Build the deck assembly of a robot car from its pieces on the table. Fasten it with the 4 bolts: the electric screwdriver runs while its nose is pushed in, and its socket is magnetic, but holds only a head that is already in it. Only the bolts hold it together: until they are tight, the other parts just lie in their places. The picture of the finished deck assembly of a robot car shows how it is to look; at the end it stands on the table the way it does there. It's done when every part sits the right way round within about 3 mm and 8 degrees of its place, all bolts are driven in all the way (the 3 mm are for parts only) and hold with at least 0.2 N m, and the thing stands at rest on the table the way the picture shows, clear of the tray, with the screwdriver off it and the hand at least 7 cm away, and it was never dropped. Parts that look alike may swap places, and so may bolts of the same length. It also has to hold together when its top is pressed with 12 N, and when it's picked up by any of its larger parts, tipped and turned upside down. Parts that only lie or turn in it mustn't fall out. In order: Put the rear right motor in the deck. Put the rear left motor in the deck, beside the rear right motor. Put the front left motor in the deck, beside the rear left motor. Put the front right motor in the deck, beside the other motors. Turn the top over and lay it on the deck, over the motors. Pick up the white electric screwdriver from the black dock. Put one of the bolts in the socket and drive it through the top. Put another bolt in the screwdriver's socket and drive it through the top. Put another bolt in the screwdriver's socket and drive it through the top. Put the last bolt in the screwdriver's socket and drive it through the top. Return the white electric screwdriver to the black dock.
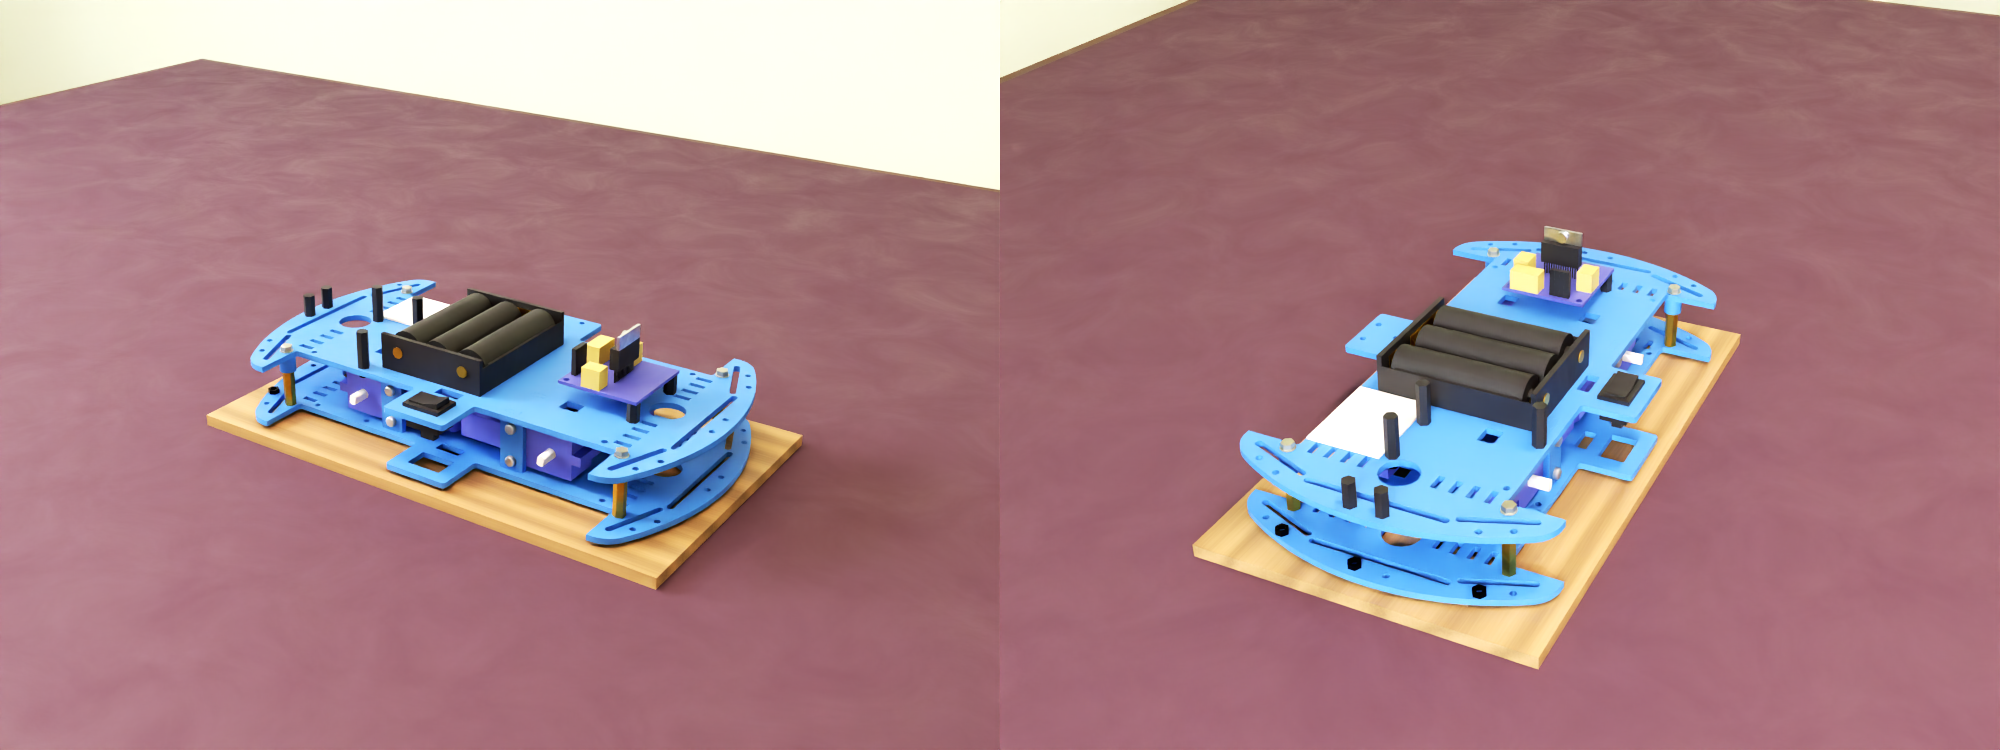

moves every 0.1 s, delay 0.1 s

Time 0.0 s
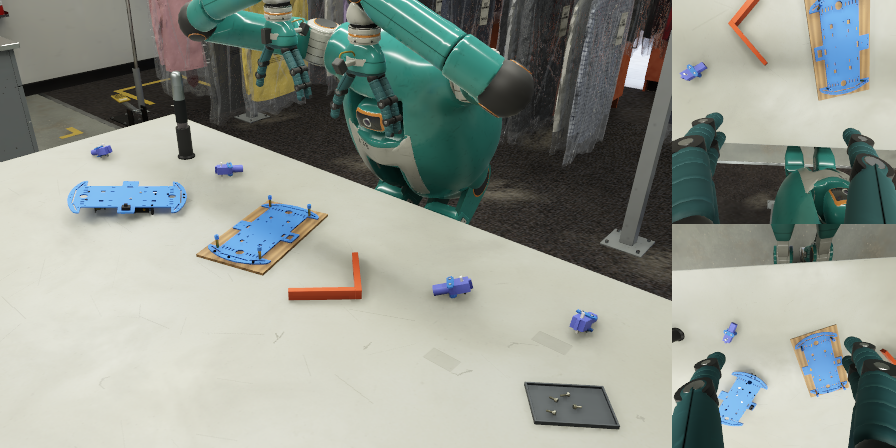C528 R469596599500600500574500432126t500425646i512574647m488574647e416568642 L513596542500600500427500568126t500575645i512426647m488426647e571572510

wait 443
B500504500
B499512500
B499521500
B499526500
B499527500
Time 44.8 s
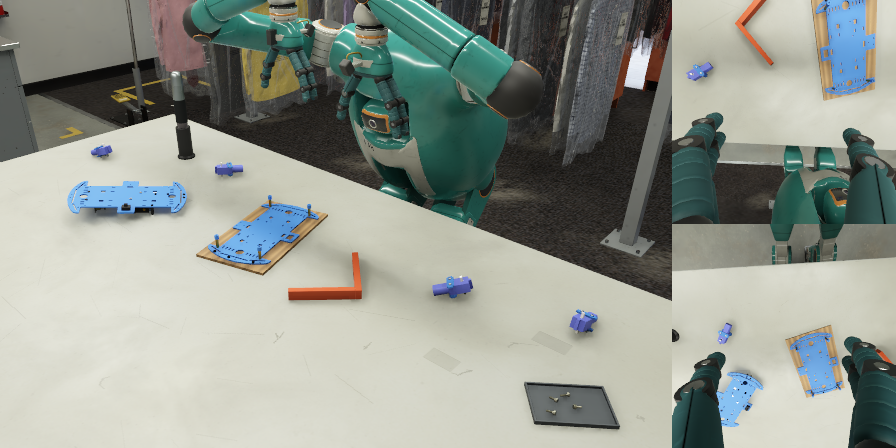C528 R473596595500600500574500432126t500425646i512574647m488574647e420568639 L518596538500600500427501568126t500575645i512426647m488426647e574572507

B499523500
B499516500
hold
hold
hold
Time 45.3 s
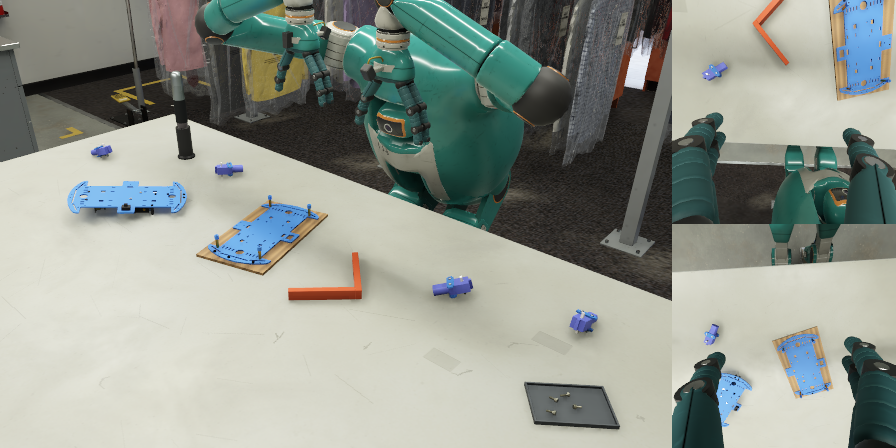C528 R481596589500600500574500432126t500425646i512574647m488574647e428568632 L525596532500600500427500568126t500575645i512426647m488426647e582572500

hold
hold
hold
hold
hold
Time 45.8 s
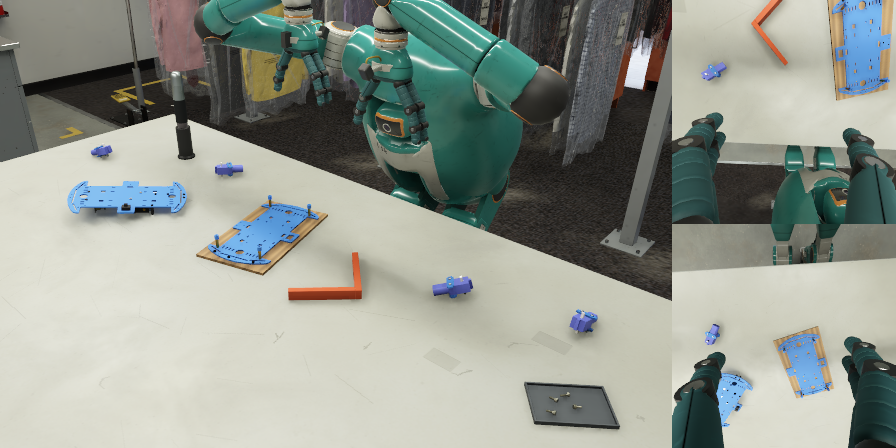C528 R480596589500600500574500432126t500425646i512574647m488574647e427568632 L524596533500600500427500568126t500575645i512426647m488426647e582572500

hold
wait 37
L502503497500502500500t500492500i500509500m500509500
L506508492500505500500t500488500i500512500m500512500e516498500
L511515484500509500500t500489500i500511500m500511500e529495500
L516520478500513500500t500491500i500511500m500511500e538495502
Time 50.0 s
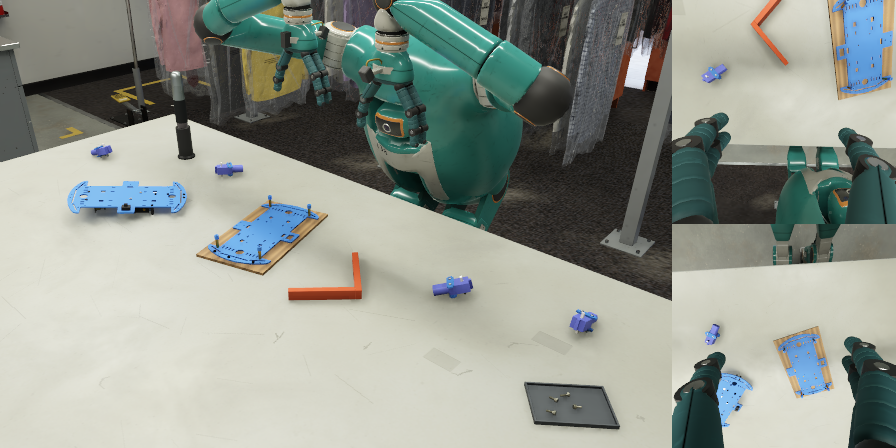C528 R480596589500600500574500432126t500425646i512574647m488574647e427568632 L526599530501600500430500572112t500566646i512436647m488436647e588571500

L517521476500514501500t500493500i500511500m500511500e541494504
L516522478500513500500t500494500i500511500m500511500
L514517479500512501500t500494500i500511500m500511500
L514520480500512500500t500494500i500511500m500511500
L515519479500512500500t500493500i500511500m500511500
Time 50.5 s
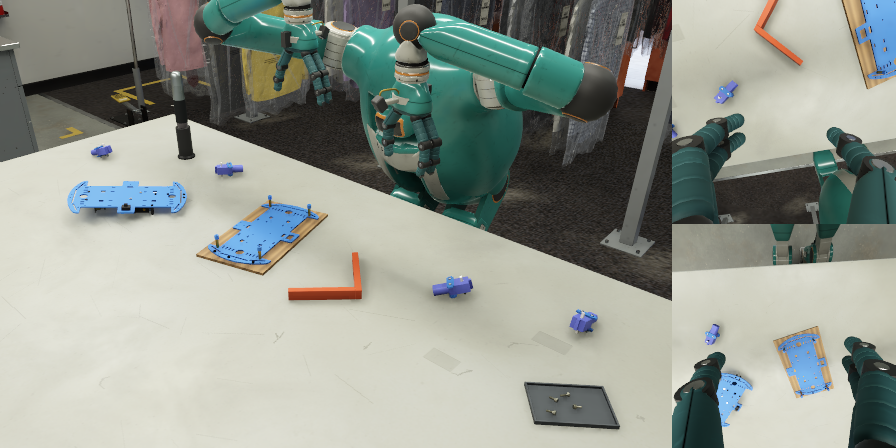C528 R480596589500600500574500432126t500425646i512574647m488574647e427568632 L534608520500600500448500585088t500556646i512450647m488450647e603572502

L515520479500513500500t500492500i500511500m500511500e525501506
L515520478499514500500t500491500i500511500m500511500
L515519478499513500500t500491500i500505500m500505500
L515519479500512500500t500491500i500504500m500504500
L514517480500512500500t500490500
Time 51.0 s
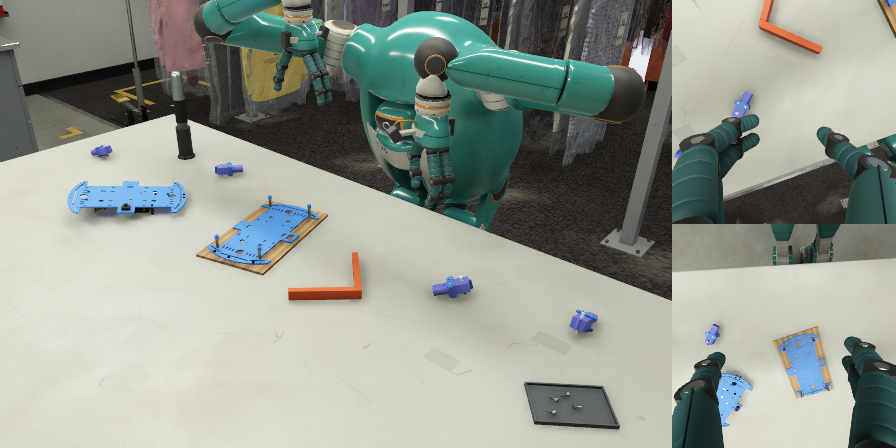C528 R480596589500600500574500432126t500425646i512574647m488574647e427567633 L542619508500600500470500595061t500544646i512466647m488466647e616573505

L514518480500512500500t500498499i500505499m500505499
L515519479500513500500t500489498i500511498m500511498
L516520477499513501500t500481495i500517496m500517496
L516520476499514501500i500513497m500513497
L516522477500514500500t500505501i500492501m500492501
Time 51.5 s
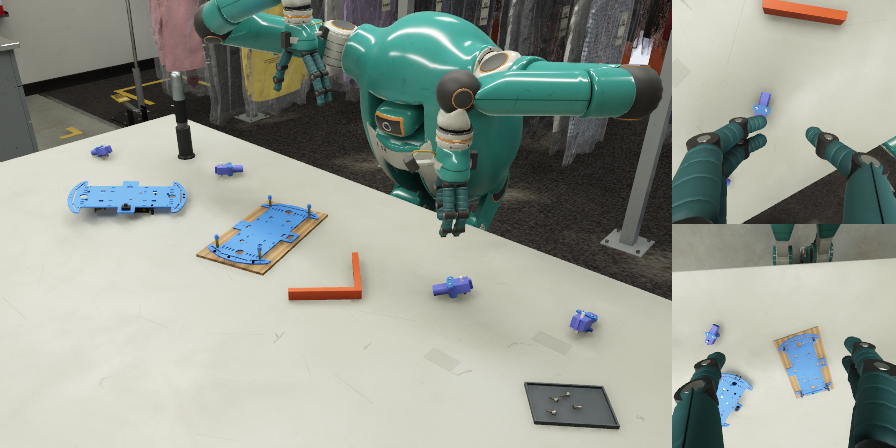C528 R480596589500600500574500432126t500425646i512574647m488574647e427567633 L550629496500600500493500600035t500529644i512476645m488476645e624573508

L516524478500513500500i500487503m500487503
L512524484500510500500t500511503
L505520493499505500500
L500513499
L499506501
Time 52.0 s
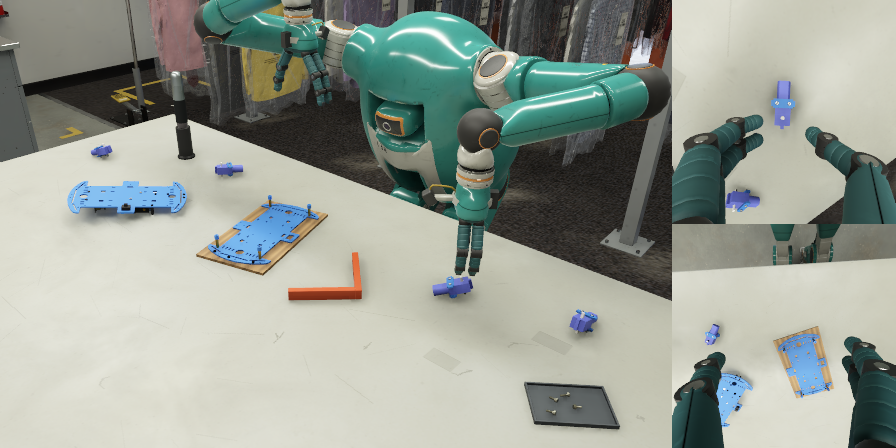C528 R480596589500600500574500432126t500425646i512574647m488574647e427567633 L557642487500600500513500599047t500533645i512469647m488469647e627574510

L500501500500500500500
hold
hold
hold
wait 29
L500504500
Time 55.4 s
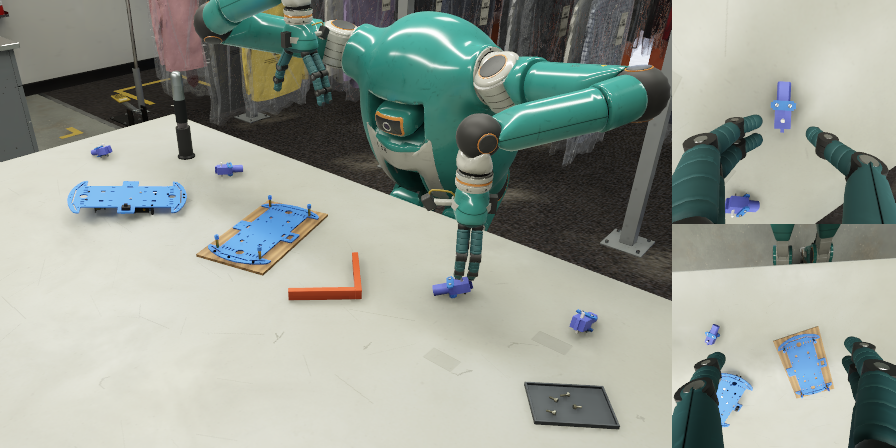C528 R480596589500600500574500432126t500425646i512574647m488574647e427567633 L557643487500600500513500599047t500533645i512469647m488469647e627574510

L500511499
L501517499
L501521499
L500520500
L500515500
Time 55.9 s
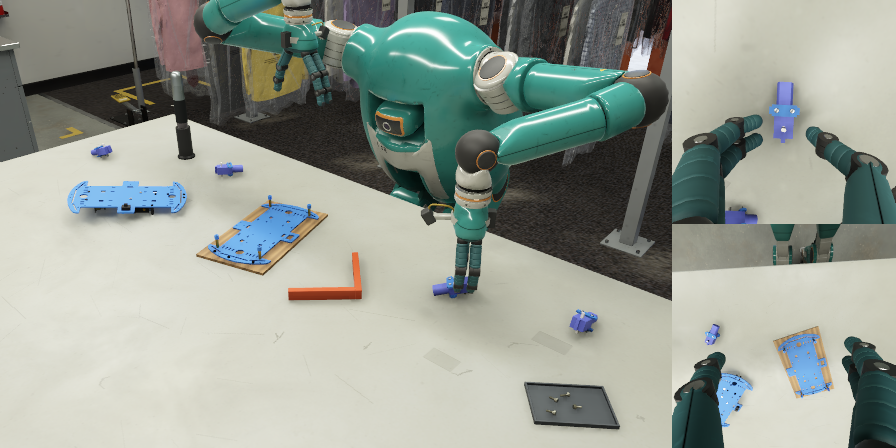C528 R480596589500600500574500432126t500425646i512574647m488574647e427567633 L557651487500600500513500599047t500533645i512469647m488469647e627576509

L500510500t500495500i500505500m500505500
hold
Lt500495500i500505500m500505500
Lt500495500i500505500m500505500
Lt500495500i500505500m500505500
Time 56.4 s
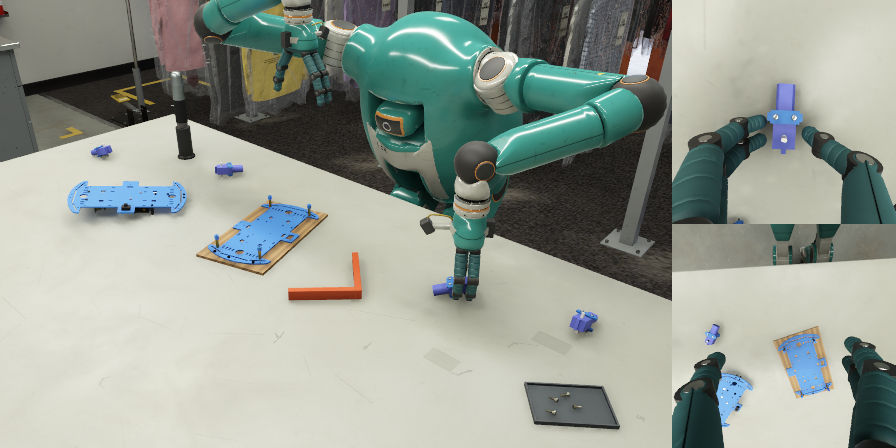C528 R480596589500600500574500432126t500425646i512574647m488574647e427567633 L557654487500600500513500599037t500528645i512473647m488473647e626578509

Lt500495500i500505500m500505500
Lt500495500i500505500m500505500
Lt500495500i500505500m500505500
Lt500495500i500505500m500505500
Lt500495500i500505500m500505500
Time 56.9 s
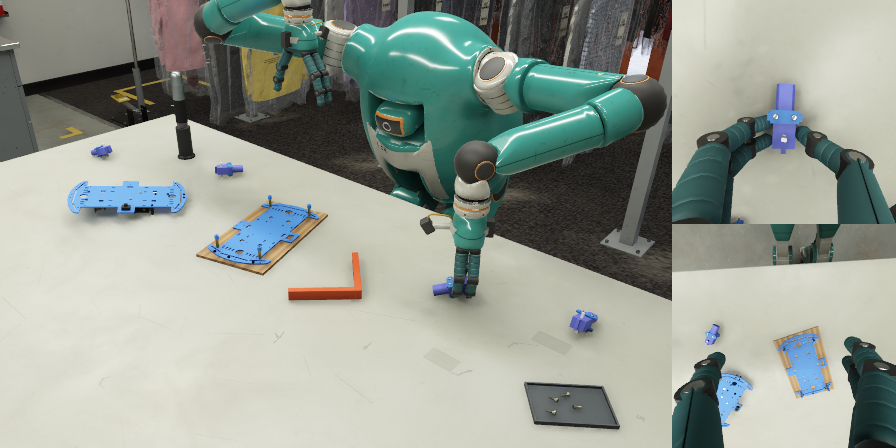C528 R480596589500600500574500432126t500425646i512574647m488574647e427567633 L557654487500600500513500599021t500520645i512481647m488481647e626578509

Lt500500501i500505500m500505500
Lt500491497i500507498m500507498
Lt500480491i500514494m500514494
Lt500471484i500521490m500521490
Lt500473485
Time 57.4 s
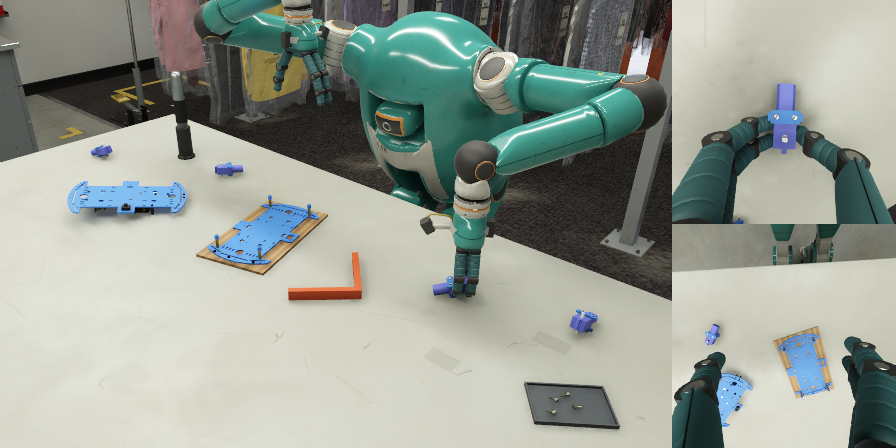C528 R480596589500600500574500432126t500425646i512574647m488574647e427567633 L557654487500600500513500599016t500517645i512484647m488484646e626578509

Lt500472485i500522490m500522490
Lt500473486
hold
hold
hold
hold
hold
hold
hold
hold
hold
hold
hold
hold
Lt500474487
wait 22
Li500523490
hold
R501501495499501500500t500508500i500492500m500492500 L500495500
R502503487498502499500t500512500i500488500m500488500e502495499 L500487500
R503505477496504498500t500511500i500489500m500489500e503490500 L493480503503497503500e500494501
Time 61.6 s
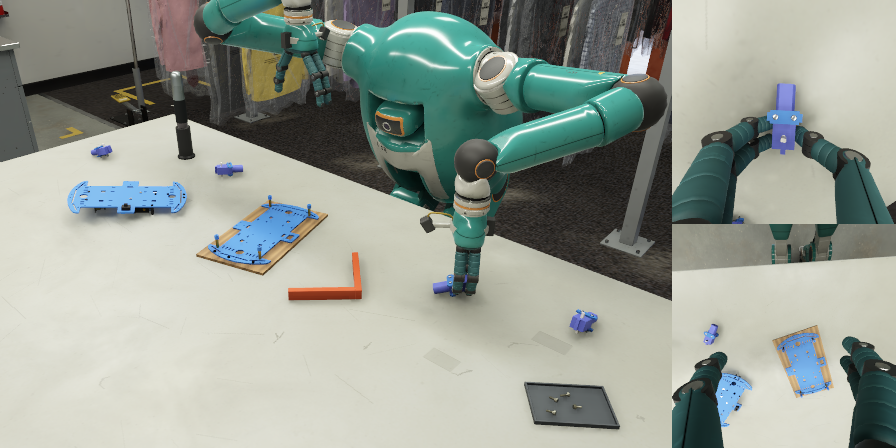C528 R481596588500600499573499432122t500430646i512569647m488569647e427567632 L557652487500600500512500599016t500517645i512484647m488484646e626578509

R504506468494506497500t500509499i500490499m500490499e504490496 L482477509509493507500
R505506464493506497500t500507500i500489500m500489500 L474478512512490510500
R505509467493506497500t500506500i500489500m500489500 L473487514514489510500
R505508469493506497500t500506500i500488500m500488500 L473489513514489509500
R504506470494506497500t500507500i500489500m500489500 L472490513514490509500
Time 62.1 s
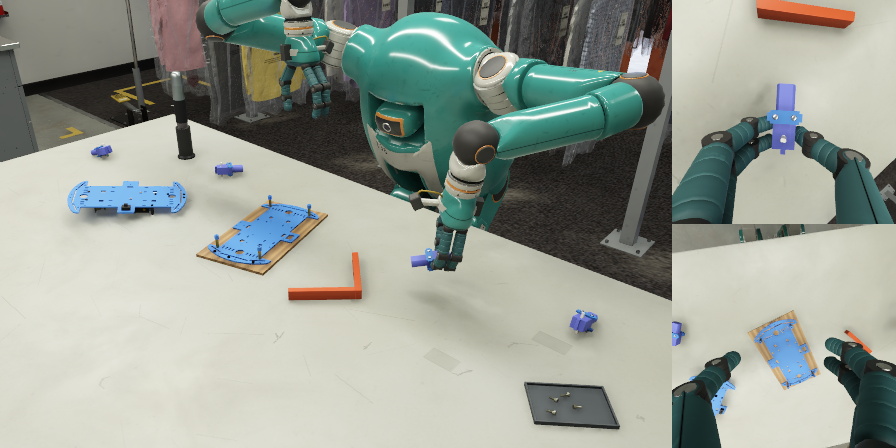C528 R483600571505599488565488425091t500443646i512551647m488551647e430565628 L545643493484597517499482598016t500517645i512484647m488484646e625577508

R504507468494506496500t500507500i500489500m500489500 L472490513515490509500
R504508466494506496500t500508500i500488500m500488500e505505487 L472490514515490508500
R505508466494506496500t500509500i500488500m500488500 L472490514515490508500
R505507467493505497500t500509500i500495500m500495500 L473491514515491507500
R504508469494505496500t500509500i500495500m500495500 L474493513516492507500
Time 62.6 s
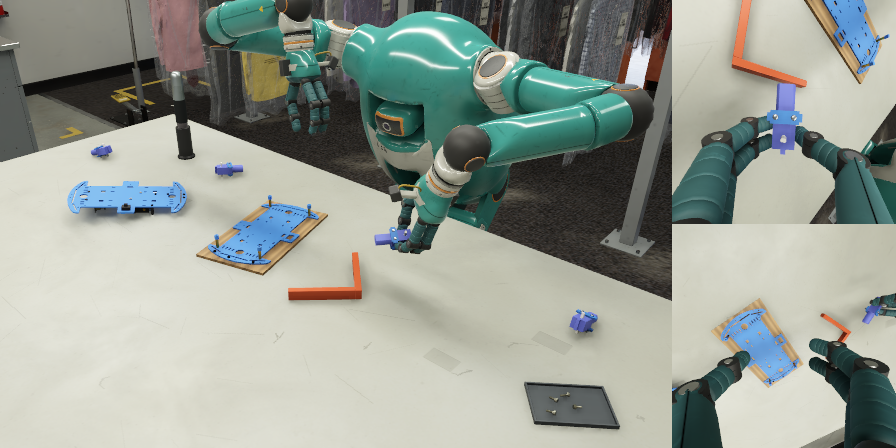C528 R486604553510597478555476420062t500455646i512534647m488534647e433568620 L530637501465586538486455588016t500517645i512484647m488484646e620581506

R503506471494505496500t500511500e505513487 L474493512516492506500
R503507471494506496500t500502499 L474493513515492506500e490511496
R504507468494506496500t500511498i500489498m500489498e507512486 L474491514516492506500
R505506465494506496500t500520495i500482496m500482496 L472489514517492506500e488511496
R505512465494506495500t500523494i500482495m500482495 L470494516520493505500
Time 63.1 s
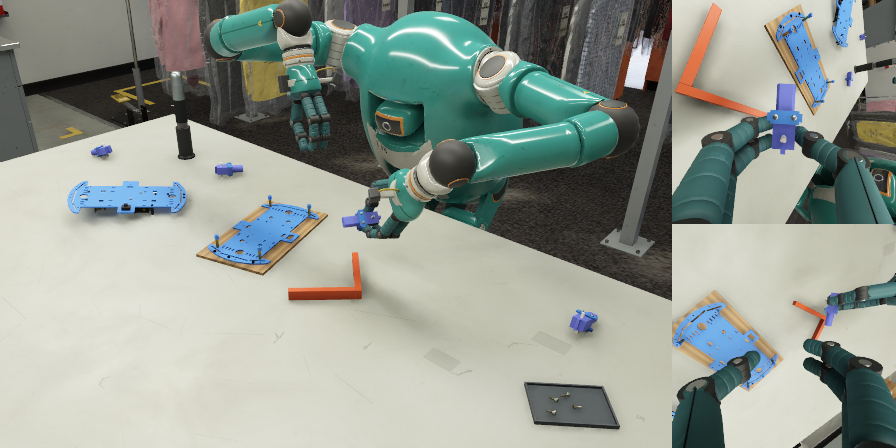C528 R488608535514593467544464418041t500468645i512526646m488526646e436573613 L515632508450567555480429568016t500517645i512484647m488484646e615587503

R505507465493505495500t500497501i500507501m500507501 L472490514518494505500
R506513466494505495500t500488504 L479495512514495503500
R506514472496504496500 L486494507509497503500
R505516483i500506501m500506501
R503512492499501500500
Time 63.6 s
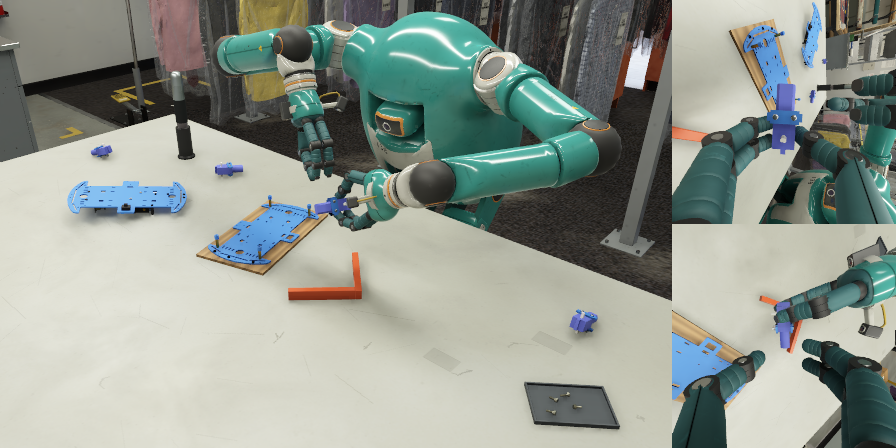C528 R491614518518589458534454418041t500470645i512528646m488528646e442580605 L503628514440548565481413546016t500517645i512484647m488484646e608595501

hold
Li500523489
hold
hold
Lt500474488
hold
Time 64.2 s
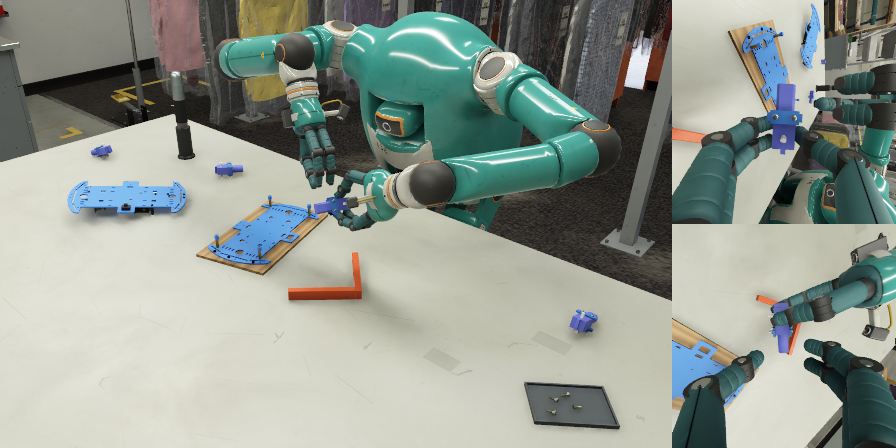C528 R492616517518588457534453418043t500469646i512530646m488530646e443582603 L503628514440548565481413546016t500517645i512484646m488484646e608595501

hold
Lt500474487
hold
hold
hold
hold
hold
hold
hold
hold
hold
hold
Lm500523489
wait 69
R501503499
R502508496499500500500
R503513494
